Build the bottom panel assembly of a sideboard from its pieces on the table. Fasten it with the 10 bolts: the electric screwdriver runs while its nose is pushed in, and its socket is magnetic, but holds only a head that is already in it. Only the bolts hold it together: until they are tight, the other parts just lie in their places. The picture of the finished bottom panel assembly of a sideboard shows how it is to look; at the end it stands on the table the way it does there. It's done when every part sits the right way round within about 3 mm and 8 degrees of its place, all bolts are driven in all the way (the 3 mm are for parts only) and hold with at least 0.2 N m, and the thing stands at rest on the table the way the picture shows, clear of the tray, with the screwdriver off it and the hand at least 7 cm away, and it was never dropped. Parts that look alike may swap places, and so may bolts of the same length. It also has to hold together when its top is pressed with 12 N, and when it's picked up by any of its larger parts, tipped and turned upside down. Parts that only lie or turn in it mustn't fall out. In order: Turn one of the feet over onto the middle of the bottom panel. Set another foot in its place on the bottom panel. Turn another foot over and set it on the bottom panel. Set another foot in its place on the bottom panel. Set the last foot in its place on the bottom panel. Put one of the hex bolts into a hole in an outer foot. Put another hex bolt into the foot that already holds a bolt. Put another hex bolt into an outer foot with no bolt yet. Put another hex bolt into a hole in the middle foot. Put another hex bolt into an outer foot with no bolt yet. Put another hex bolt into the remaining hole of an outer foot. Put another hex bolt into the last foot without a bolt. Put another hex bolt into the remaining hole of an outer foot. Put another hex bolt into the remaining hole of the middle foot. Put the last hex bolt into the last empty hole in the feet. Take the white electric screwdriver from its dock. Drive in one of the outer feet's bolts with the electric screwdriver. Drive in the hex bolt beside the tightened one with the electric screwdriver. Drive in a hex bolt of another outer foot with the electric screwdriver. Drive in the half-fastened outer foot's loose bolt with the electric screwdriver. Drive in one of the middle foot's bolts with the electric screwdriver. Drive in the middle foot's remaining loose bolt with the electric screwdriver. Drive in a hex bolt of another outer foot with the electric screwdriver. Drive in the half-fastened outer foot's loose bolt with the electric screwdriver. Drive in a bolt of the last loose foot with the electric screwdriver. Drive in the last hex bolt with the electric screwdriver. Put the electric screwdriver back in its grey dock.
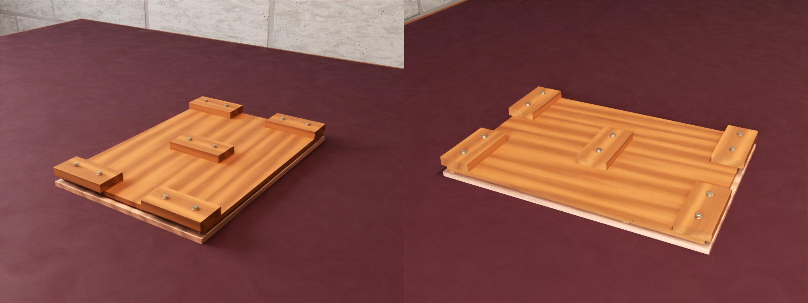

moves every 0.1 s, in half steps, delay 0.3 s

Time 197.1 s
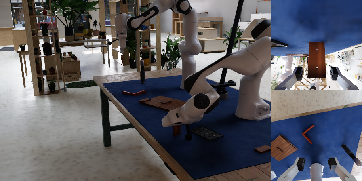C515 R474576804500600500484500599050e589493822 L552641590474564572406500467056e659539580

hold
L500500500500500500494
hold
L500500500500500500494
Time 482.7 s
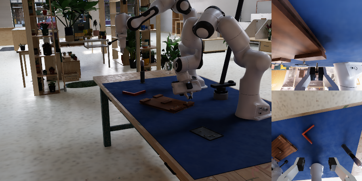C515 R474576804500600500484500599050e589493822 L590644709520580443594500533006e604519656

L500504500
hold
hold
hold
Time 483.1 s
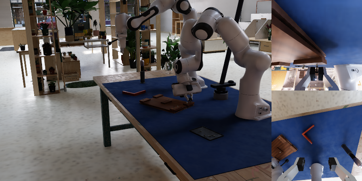C515 R474576804500600500484500599050e589493822 L590647709520580443595500532006e602520657

hold
hold
hold
hold
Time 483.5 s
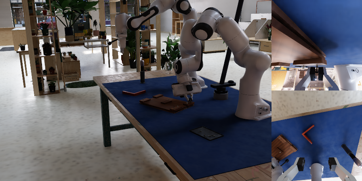C515 R474576804500600500484500599050e589493822 L590647709519580443595500532006e602521657

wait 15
L500500500500500500514
L500500500500500500506
hold
hold
hold
hold
L500498500
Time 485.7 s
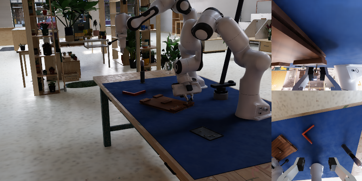C515 R474576804500600500484500599050e589493822 L590647709519580443595500532012e602520657

L499492497500498500500
L497486495499494502496
L494482492499484504500
L493476489498474508494
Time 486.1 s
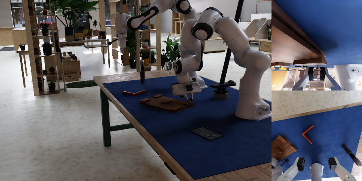C515 R474576804500600500484500599050e589493822 L590647709520580443595500532012e602520657

L486474483497462510500
L484476478494452511500
L479478472494446513500
L480478471493442515500
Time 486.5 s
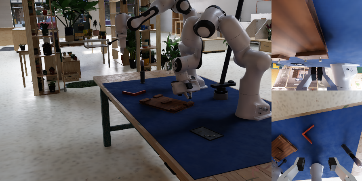C515 R474576804500600500484500599050e589493822 L588642707524580445589504545002e605517655

L479480466491440514500
L478484464490438512505
L478486464490438512500
L479486462488440511500
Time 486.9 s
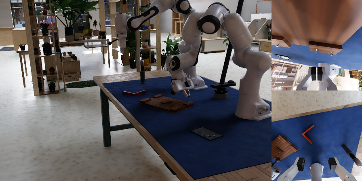C515 R474576804500600500484500599050e589493822 L584638701536581454563515576002e609513651

L481486460488440511500
L482488459487440508504
L480492456487440506500
L480496456486440506500
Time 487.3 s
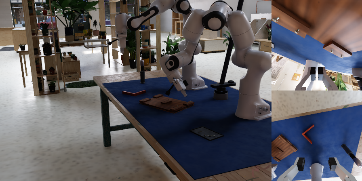C515 R474576804500600500484500599050e589493822 L580635694548581466522526594004e613510647

L481496454486440506500
L484498453484440503500
L485500449484440503500
L485502449484440503500
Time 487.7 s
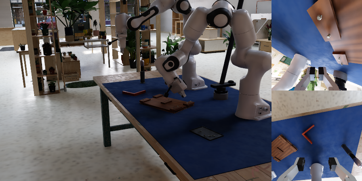C515 R474576804500600500484500599050e589493822 L576633684555581481477536590007e617507644

L487502448483442501500
L490502446484442499503
L490500444484440499500
L489500442484440497500
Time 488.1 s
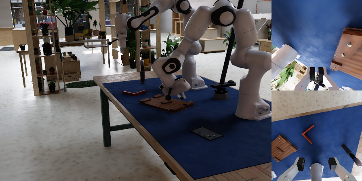C515 R474576804500600500484500599050e589493822 L572633674558581497440545566007e620506641

L491502443485440495500
L494502441485440495500
L497502442483440493500
L498502441484440491500
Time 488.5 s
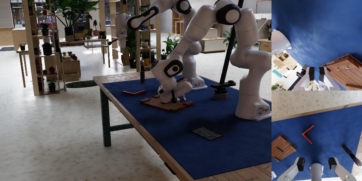C515 R474576804500600500484500599050e589493822 L570633662558581513420553529009e622505637

L500502441486442491505
L502500440486442491500
L506500441487442489500
L508502442487440488497
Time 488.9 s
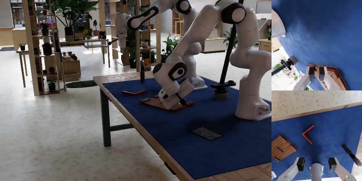C515 R474576804500600500484500599050e589493822 L570634650553580528420558485009e624505634

L508502442488440486500
L508502442488440486500
L511502440488442484500
L514502442490442484500
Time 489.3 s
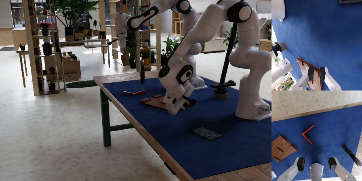C515 R474576804500600500484500599050e589493822 L571634637544579542441561448011e627504630

L516502444493442483500
L514500448493442483500
L516500449493442481500
L518500449493440481500
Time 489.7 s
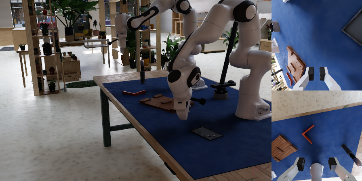C515 R474576804500600500484500599050e589493822 L574634625533578553477561424011e630504627

L520500450496440480500
L520500452498442480500
L519500454498442479500
L520502456498442479500
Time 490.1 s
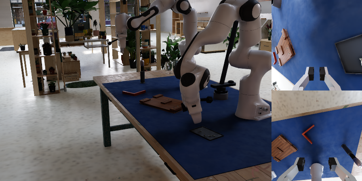C515 R474576804500600500484500599050e589493822 L577634614519577561521557421011e633503624

L520504456500442479500
L522506457502442480500
L523508459505442478500
L523510461505442478500e516502482
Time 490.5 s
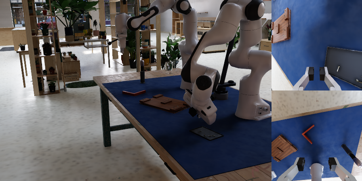C515 R474576804500600500484500599050e589493822 L581635604503576565561550438011e636503622

L522514463505442478500
L522514465507442479500
L523516467509444480500
L525518466510442480500
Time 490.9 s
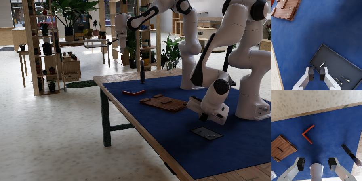C515 R474576804500600500484500599050e589493822 L586636596487575565588539473011e639503619

L524518470512442481500
L524520470512442481500
L524520472512444481500
L523520474514446481500
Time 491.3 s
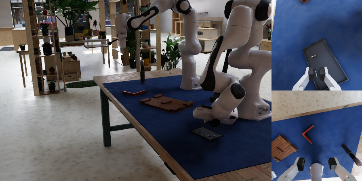C515 R474576804500600500484500599050e589493822 L591640589471573562596525516011e641504616

L521518475513452485500
L516516482512460489500
L511512487509470492500
L507508492504480493500
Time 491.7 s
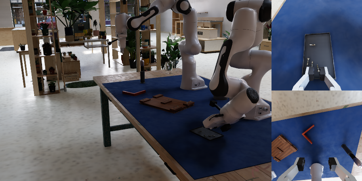C515 R474576804500600500484500599050e589493822 L596644583457572554583508555011e642506613

L504506495501490496500
L501502498
hold
hold
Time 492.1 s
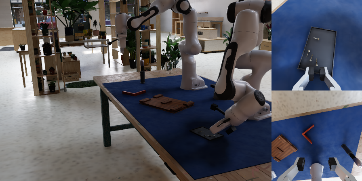C515 R474576804500600500484500599050e589493822 L598646580451572549571500571011e643507611

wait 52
L499502502
L497506503500498500500
L493514508502496501500
L490520512500496500500
L490524512500496500500
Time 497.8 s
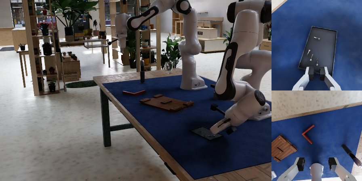C515 R474576804500600500484500599050e589493822 L598647580451572549571500571011e643507611

L492518506
L497514503
L497508501
L500506500
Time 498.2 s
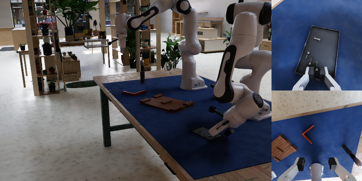C515 R474576804500600500484500599050e589493822 L596650582449572548569500573011e641509609

L500504500
hold
L500502500
L500502500
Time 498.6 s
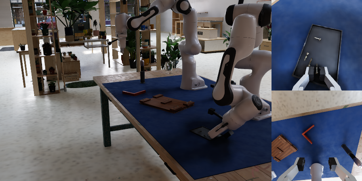C515 R474576804500600500484500599050e589493822 L596652583449572548568500573011e640510607

L500502500
hold
L500502500500500500488
hold
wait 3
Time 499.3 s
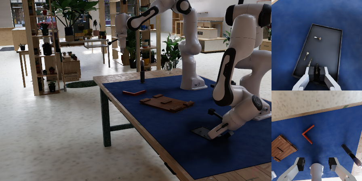C515 R474576804500600500484500599050e589493822 L596653583449572548568500573011e640510607

L500498500
L500492500
L499480502
L499474502
L500476500
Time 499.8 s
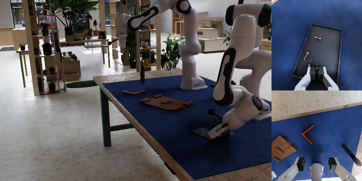C515 R474576804500600500484500599050e589493822 L596653583449572548568500573006e640510607

L500484500
hold
hold
hold
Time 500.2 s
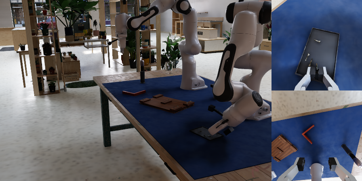C515 R474576804500600500484500599050e589493822 L596648583449572547568500573006e641507610

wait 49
L498498499
L493496502497504501500
L485492508496512505500
L472488516493522510500
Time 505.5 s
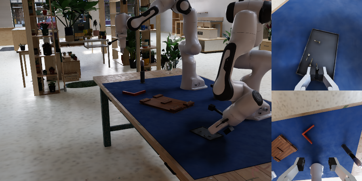C515 R474576804500600500484500599050e589493822 L596647583449572548568500573006e642507611

L457482524489530515500
L443476534486540519500
L437474541484548522500
L430472549484552524500
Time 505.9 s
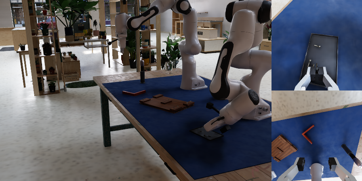C515 R474576804500600500484500599050e589493822 L591645585451571550576507565006e641506612

L427472557483552526500
L427472563485552527500
L433476567487552527500
L435480572487552527500
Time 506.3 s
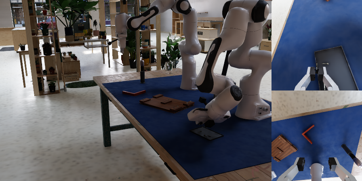C515 R474576804500600500484500599050e589493822 L578640594458570558591527533006e638505616

L434484576487552527500
L438488581489552528500
L442492584492550527500
L446494590492550527500
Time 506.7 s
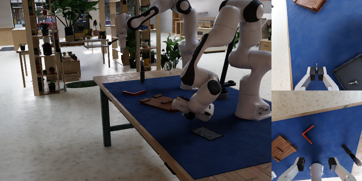C515 R474576804500600500484500599050e589493822 L563635609469569565588547493006e634504621

L449496593493550527500e477510507
L455496595495548528500
L460496594495548528500
L463496597495550528500
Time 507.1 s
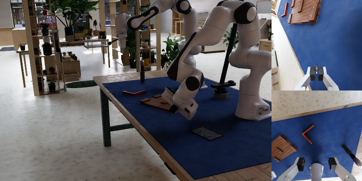C515 R474576804500600500484500599050e589493822 L551634627481569570568561459006e629506624

L467496598497550529500
L472496600497550529500
L476496602499550529500
L478494602499552529500
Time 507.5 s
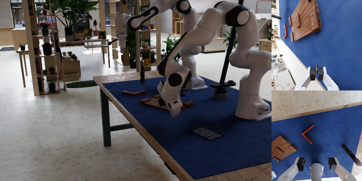C515 R474576804500600500484500599050e589493822 L543633647493569572534570437006e623508626

L482496601502552528500
L487494601502552528500
L494496599504554528500
L496494597505554529500
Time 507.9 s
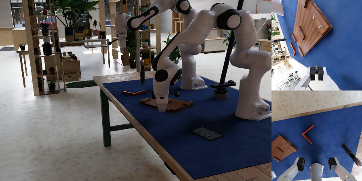C515 R474576804500600500484500599050e589493822 L537632668506569572493572431006e618511630

L499496594506554527500
L506496588506554527500
L511496583506554527500
L517498577509554526500
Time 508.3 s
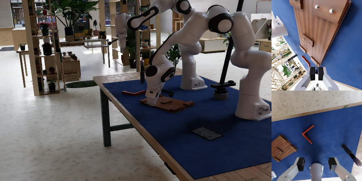C515 R474576804500600500484500599050e589493822 L536631689520570568452568444006e612514634

L525496573509554524500
L529496568511554525500
L530494564511554525500
L531498560512554523500
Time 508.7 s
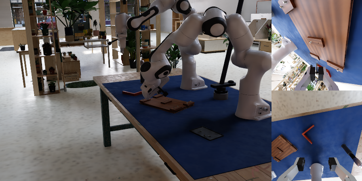C515 R474576804500600500484500599050e589493822 L539630706533572561422557474006e607517638

L530500558512554521500
L525504554513556519500
L518506556513556519500
L510512560515556519500
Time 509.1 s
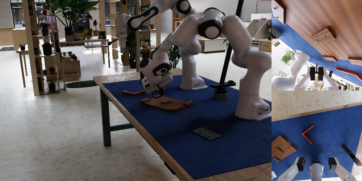C515 R474576804500600500484500599050e589493822 L545630720543574552411543513006e604519642

L503516564515556519500
L491518568515556518500
L481520572515554518500
L478522575516554516500
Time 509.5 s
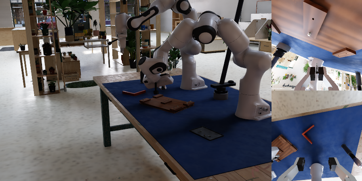C515 R474576804500600500484500599050e589493822 L548631732552576540420527553006e599525647

L479522573517550514500
L480520563513542512500
L483516547510532509500
L490510532506522506500
